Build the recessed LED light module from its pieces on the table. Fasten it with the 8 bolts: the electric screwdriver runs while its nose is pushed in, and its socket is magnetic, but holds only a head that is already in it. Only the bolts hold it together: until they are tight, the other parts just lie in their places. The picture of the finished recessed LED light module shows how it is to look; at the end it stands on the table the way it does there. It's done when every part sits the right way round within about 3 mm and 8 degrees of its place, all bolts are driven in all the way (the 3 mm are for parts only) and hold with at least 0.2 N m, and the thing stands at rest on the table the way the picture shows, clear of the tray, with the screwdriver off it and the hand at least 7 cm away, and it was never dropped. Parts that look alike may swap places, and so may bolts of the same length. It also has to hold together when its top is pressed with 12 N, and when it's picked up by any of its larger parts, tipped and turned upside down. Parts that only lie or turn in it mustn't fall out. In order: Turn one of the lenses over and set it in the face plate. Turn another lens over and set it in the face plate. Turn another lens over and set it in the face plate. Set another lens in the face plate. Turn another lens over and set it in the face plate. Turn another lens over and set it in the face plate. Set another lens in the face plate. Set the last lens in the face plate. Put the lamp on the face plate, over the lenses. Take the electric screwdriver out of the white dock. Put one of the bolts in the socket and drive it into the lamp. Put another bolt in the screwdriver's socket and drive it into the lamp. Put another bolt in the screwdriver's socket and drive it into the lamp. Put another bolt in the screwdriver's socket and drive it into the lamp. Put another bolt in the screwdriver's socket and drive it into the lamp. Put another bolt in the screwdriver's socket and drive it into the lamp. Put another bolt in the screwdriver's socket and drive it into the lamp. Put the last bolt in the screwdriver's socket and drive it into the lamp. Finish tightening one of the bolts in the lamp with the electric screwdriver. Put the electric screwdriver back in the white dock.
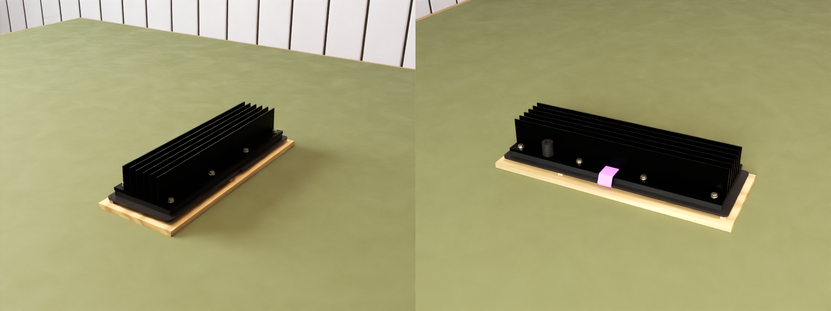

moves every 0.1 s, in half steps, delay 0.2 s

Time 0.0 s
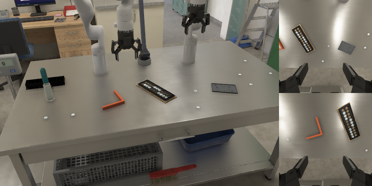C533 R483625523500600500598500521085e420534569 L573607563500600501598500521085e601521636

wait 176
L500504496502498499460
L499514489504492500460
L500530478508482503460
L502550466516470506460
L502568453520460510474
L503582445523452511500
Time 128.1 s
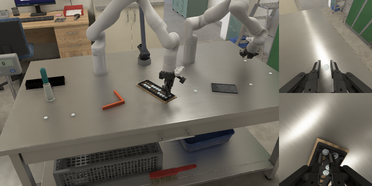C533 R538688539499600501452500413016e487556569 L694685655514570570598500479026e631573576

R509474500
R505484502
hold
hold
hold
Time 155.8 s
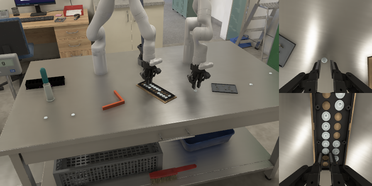C533 R511688574500600501423500437016e474539580 L582685554501600499409500459026e591539596

R514476487
R516480483
R514486487
R509494491
hold
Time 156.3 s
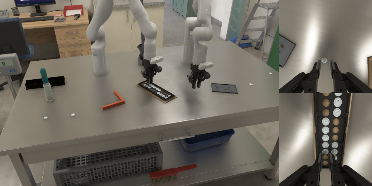C533 R513684571500600500423500436016e472538581 L582685554501600499409500459026e591539596

hold
hold
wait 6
Re516494530
hold
hold
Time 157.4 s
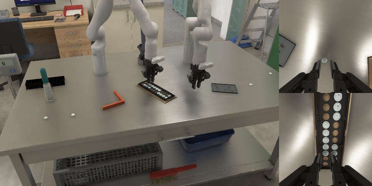C533 R514683570499600501423500437021e473538582 L582685554501600499409500459026e591539596

hold
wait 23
L501504502
L503510501
L505520502
L505528502
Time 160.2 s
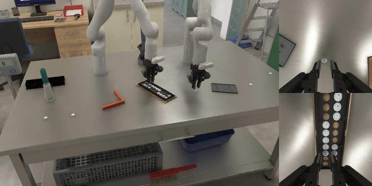C533 R514683570500600501423500437021e474537584 L582685554500600499409500459026e591539596

L503528501
L502520499
L500512500
L500504500500500500495
hold
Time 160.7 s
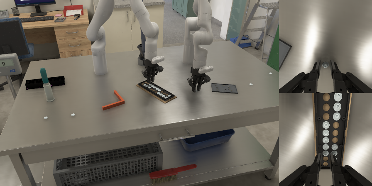C533 R514683570500600501423500437021e474537584 L583692554500600500409500459026e591543591

hold
hold
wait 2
L500502500500500500497
hold
hold
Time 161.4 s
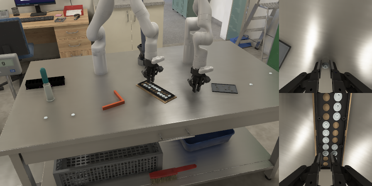C533 R514683570500600501423500437021e474537584 L583692554500600499409500459021e591543591

hold
L500504500500500500496
hold
L500504500500500500495
hold
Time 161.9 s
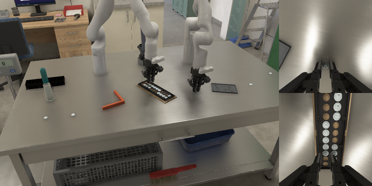C533 R514683570500600501423500437021e474537584 L583692554500600499409500459018e591543591

hold
hold
hold
hold
Le479500499
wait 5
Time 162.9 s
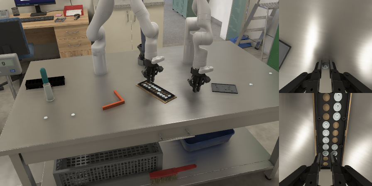C533 R514683570500600501423500437021e474537584 L583692554500600499409500459018e588543592

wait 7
R500492500 L498498501
R498482501 L498488501
R486472489497512499500 L487474500
R462470472494528496500 L469462495
R439474456488544493500 L445462495500502500500
R423484450485554492500 L425466496500504500500
R414494446483560493505 L413474495
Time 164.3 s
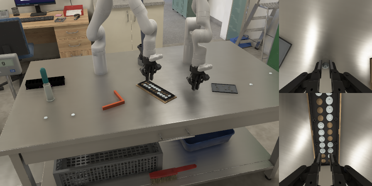C533 R509677566501600497415499447021e467532589 L578686554500600499409500459018e585539596

R413500442482562495500 L409476490
R413502442481560498500 L406480489500502500500
R412500440480560501500 L400484490500504500500
R411500438479560503500 L398488491
R410502437480560505500 L401492492500504500500
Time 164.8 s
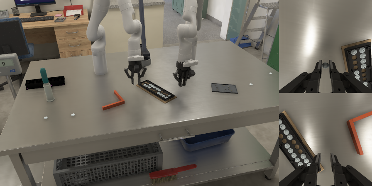C533 R486677552500598481400500499026e464528596 L555679552500600499408500461018e571539599

R410506437481560507500 L415504494
R411508438482562509500 L431520495
R414506439481560511500 L455528495
R413504437483560515500 L479526497
R414502439485560516500 L495516498
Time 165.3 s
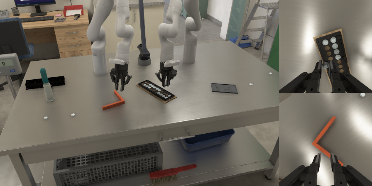C533 R465677538485594471412500547026e474532597 L534680550501600499407500463018e561543598

R413502442486562518500 L500508500
R412502445488562517500e558566446 L500504500500502500500
R412502446491560518500
R412502446493560519500
R414504446496560520500
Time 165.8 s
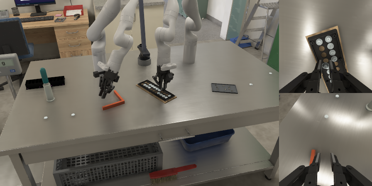C533 R440678522455586477455500589026e492550585 L531684550500600499407500464018e558546596

R416504445496558520500
R420504447500556518500
R423506450501552517500
R427514453503550516500
R442524461502542514500
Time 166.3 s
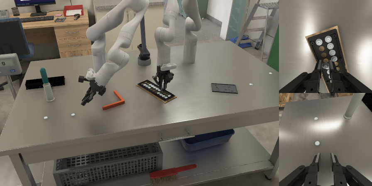C533 R419678508436576504507500600026e494573559 L531684550501600499407500464018e558546596

R464526480502526508500
R488524494
R497514499
R500508500
hold
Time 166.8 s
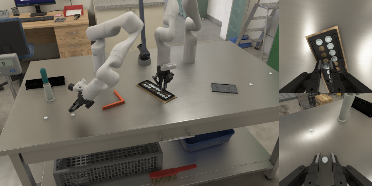C533 R409683502433571522531500595026e489588546 L531684550501600499407500464018e558546596

hold
R502498499500500500500
hold
hold
hold
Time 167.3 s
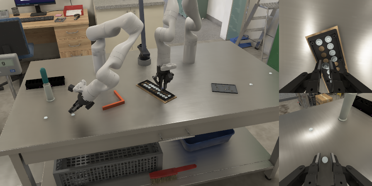C533 R409684502433571522531500595026e489588546 L531684550501600499407500464018e558546596

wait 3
L500504500500502500500
L500508500500504500500
L498516501500506500500
L497516499500508500500
L498516501
L499510498
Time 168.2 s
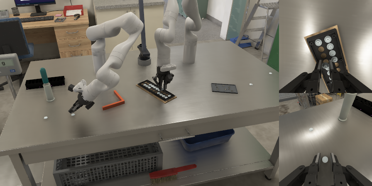C533 R409684502433571522531500595026e489588546 L531685550500600499406500466018e558546595

hold
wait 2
L500500500
L500500500500500500515
hold
hold
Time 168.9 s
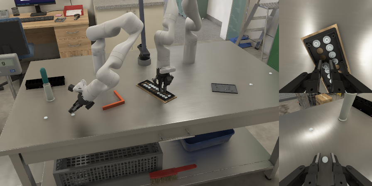C533 R409684502433571522531500595026e489588546 L531688550501600499405500469018e557548593

hold
L501506502500500500489
hold
hold
hold
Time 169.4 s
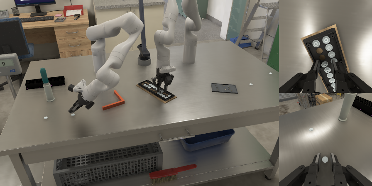C533 R409684502433571522531500595026e489588546 L531687550501600499405500468027e558548594

L496506502
hold
hold
hold
hold
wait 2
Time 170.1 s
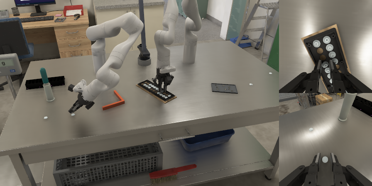C533 R409684502433571522531500595026e489588546 L531688550500600499405500468021e558548593

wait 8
L500500500
L500496500
L500492500
L500492500500500500496
L500494500501500502500
L498500501
L500502500
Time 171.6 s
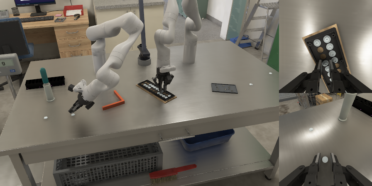C533 R409684502433571522531500595026e489588546 L531686550501600499405500469016e558547594

L498508501
L500510500
L500510500
L500508500
L500508500
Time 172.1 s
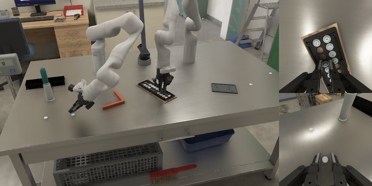C533 R409684502433571522531500595026e489588546 L531688550500600500405500468017e558548593

hold
L497506499
hold
L497500499
L498490501
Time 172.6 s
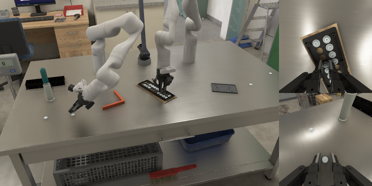C533 R409684502433571522531500595026e489588546 L531688550500600499405499469016e558548593

L500480500500500500505
L501472497499500498500
L504480498
L500490500
L500498500
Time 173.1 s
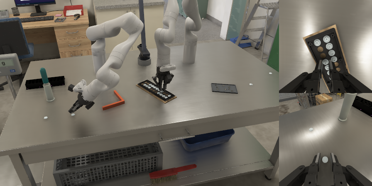C533 R409684502433571522531500595026e489588546 L531684550500600499405500468022e558546595

hold
hold
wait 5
Le488498508
hold
hold
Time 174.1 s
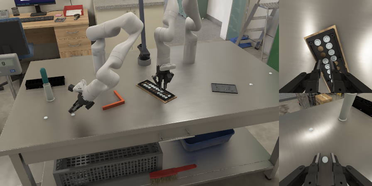C533 R409684502433571522531500595026e489588546 L531684550501600500405500468021e558546595

hold
R500502500
R498506501
R497512499
R497520499
R497526499
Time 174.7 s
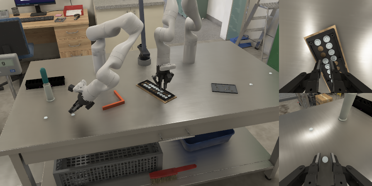C533 R409684502433571522531500595026e489588546 L531684550501600499405500468021e557546596

R498524501
R498518501
hold
R500502500500500500495
hold
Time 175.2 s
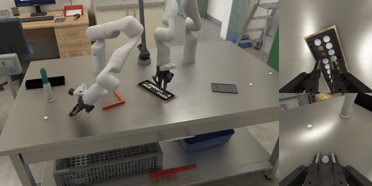C533 R408690502433571522531500595026e489592544 L531684550501600499405500468021e557546596

hold
hold
R500500500500500500497
hold
R500502500500500500495
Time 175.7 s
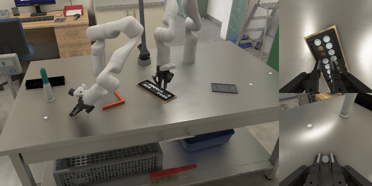C533 R408690502433571522531500595018e489592544 L531684550501600499405500468021e557546596

hold
hold
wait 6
R500502500500500500515
R500502500499500498504
hold
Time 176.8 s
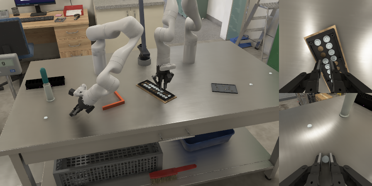C533 R408690502433571522531500595018e489592544 L531684550501600499405500468021e557546596

hold
hold
hold
hold
R499502498501500502497
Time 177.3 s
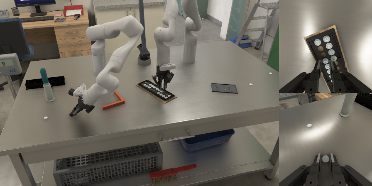C533 R408690502433571522531500595022e489591544 L531684550501600499405500468021e557546596

R497502499501500502507
R498502501500500500500
R498502501500500500495
hold
hold
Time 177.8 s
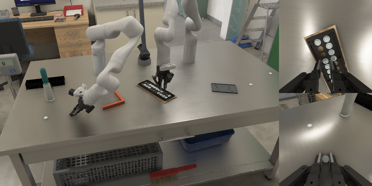C533 R408690502433571522531500595019e489592544 L531684550501600499405500468021e557546596

hold
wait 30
R500494500
R501482502
R518468505497498493500 L500494500
R547460511493496481500 L500484500
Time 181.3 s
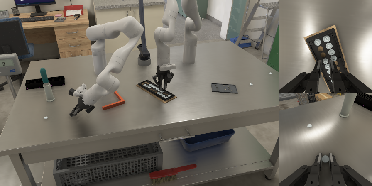C533 R408689502433571522531500595018e489592544 L531684550501600500405500468021e557546596

R578464514491492471500 L502466486499500503500
R599472517490490465500 L506454466497500508500
R610480521490490460500 L510444442495502513500
R612484522491488458500 L510444429495502518500
R610486523493488457500 L510442418495502518500
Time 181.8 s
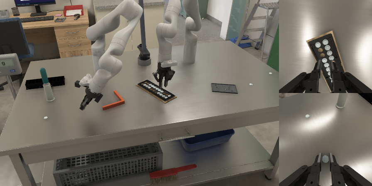C533 R425681505449585513526500597018e488573554 L532676545497600498405497469021e560543597

R611486525492490455500 L513444410494502520500
R613486524492490455500 L516446408494502520505
R610488521493490457500 L522450407494502520500
R607486520495488456500 L519450409495502522500
R606484523495488456500 L521452413493502523500
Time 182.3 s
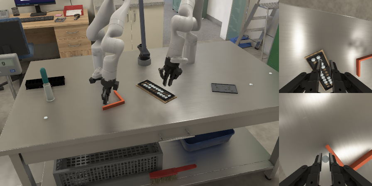C533 R457678512488599502515500599018e476548569 L535660520479597492407477472026e577544591

R607482524495490456500 L522450416492502526500
R612480526496490455500 L527450416492502530500
R607480524499490456500 L543454433491504537500
R600482523500490458500 L561462465489504543500
R597484522500490458500 L572472497488504545500
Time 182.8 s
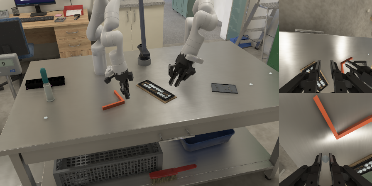C533 R483674518522598499505500600018e464539572 L541648501458590488413457476026e590550583

R600482523499490456500 L571486533488504544500
R605482525501490455500 L570504560491502537500
R608482526503488454500 L563514576493502532500
R610484525503488454500 L556520584494502529500
R609486524503490454500 L554526590495502527500
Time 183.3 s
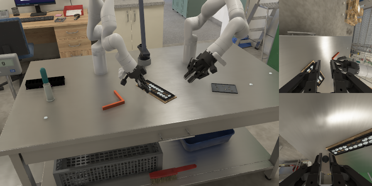C533 R510669524556583503495500600018e453539567 L559644506430569482433428484026e621552588

R610486521505490455500 L553528592497504526500
R609482519507490455500 L548530592497504526500
R608482522507490455500 L536534585496504524500
R602484523506490457500 L505538566496504520500
R588486518507492463500 L479540543499502516500
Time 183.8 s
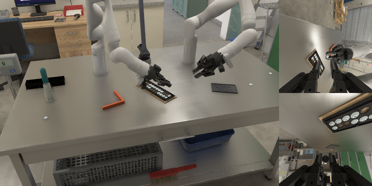C533 R539665531582556513485500599018e448550551 L573650529416550480451414489026e648557601

R563490512505494473500 L471530518500502509500
R537496507503498483500 L479516501
R516498501 L485504496
hold
L500502500
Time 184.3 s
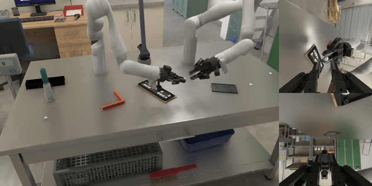C533 R556662534592534519479500598018e450565539 L568657536411542481459409491026e659567602

hold
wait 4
L497500499
L490502498
L482506495
L477510493
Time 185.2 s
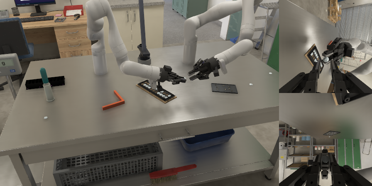C533 R556662534592534519480500598018e450566539 L568658536411542481459409491026e658567602

L477510493
L480508496
L488504499
hold
L499500498
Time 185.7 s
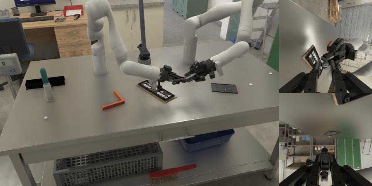C533 R556662534592534519480500598018e450566539 L562660534411542481459409491026e657569598

hold
hold
L500500500500500500495
hold
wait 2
L500500500500498500497
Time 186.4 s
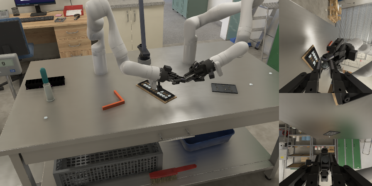C533 R556662534592534519480500598018e450566539 L562660534411542481459409491021e657570598

hold
L500500500500500500500
hold
L500500500500500500495
hold
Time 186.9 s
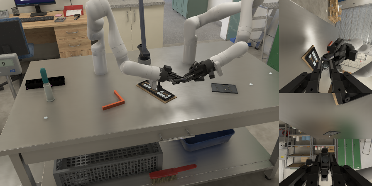C533 R556662534592534519480500598018e450566539 L562660534411542481459409491018e657569598

hold
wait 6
R500500500500498500514
R500500500500498500508
hold
hold
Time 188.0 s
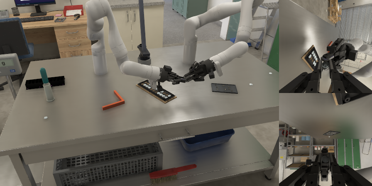C533 R556662534592534520479500598030e450566539 L562660534411542480459409491018e657569598

hold
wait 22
R496502500 L505498502500502500500
R486508498 L513494505
R463514493499502503500 L517494507500512496500
R439518487500502509500 L508498512501528488500
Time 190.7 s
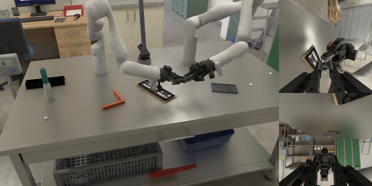C533 R556662534592534520479500598026e450566539 L562660534411542481459409491018e657569598

R418516481497502517500 L492502515502544481500
R406516480496504524500 L484508517500554476500
R398514477494504529500 L479512517499560474500
R390516473494504534500 L476514516496560473500
R387516472493504537500 L474516515494560474500
